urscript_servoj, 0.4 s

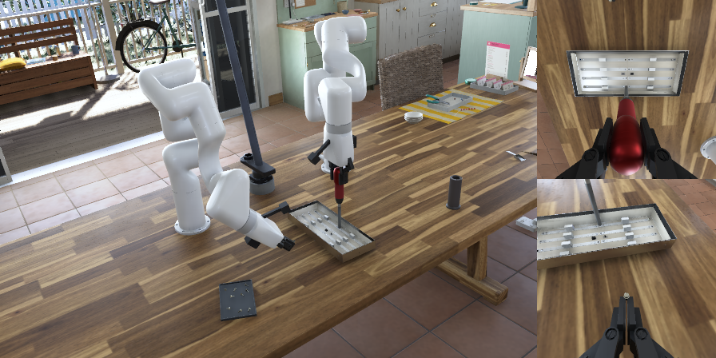R joints -13 6 18 149 83 41 -144, 432 -188 59, 18 69 -70, 97 -26 0, 2. L joints 19 0 20 119 1 60 -55, 422 36 210, -1 -1 -100, -100 7 1, 35. Camera 1476 -857 920, -76 46 -46, 55 83 -8
servoj([-0.2276, 0.1059, 0.3123, 2.6078, 1.4463, 0.7125, -2.5154]) # right
rq_move(250) # right
servoj([0.3330, 0.0085, 0.3445, 2.0845, 0.0132, 1.0499, -0.9674]) # left
rq_move(156) # left

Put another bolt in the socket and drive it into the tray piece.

servoj([-0.2281, 0.1031, 0.3114, 2.6095, 1.4447, 0.7141, -2.5122]) # right
rq_move(255) # right
servoj([0.3322, 0.0140, 0.3440, 2.0878, 0.0194, 1.0471, -0.9728]) # left
rq_move(255) # left
